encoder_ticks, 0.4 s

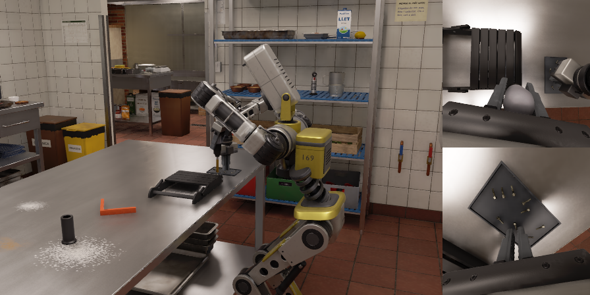R joints 115 48 -125 114 -79 69 91, 399 -208 29, -1 1 -100, -54 -84 0, 8. L joints 129 7 -103 109 -80 71 -90, 381 -51 178, 42 -7 -90, -16 -99 0, 34. Torso joints 262. Base. Camera -442 1716 653, 40 -89 -24, -91 -41 -1
3361,2592,625,3344,1146,2837,3087,8,3518,2133,873,3288,1133,2855,1025,34,262,0,0,2048

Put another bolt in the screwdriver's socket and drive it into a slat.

3340,2588,618,3342,1126,2818,3094,8,3524,2131,879,3301,1134,2857,1039,24,263,0,0,2048
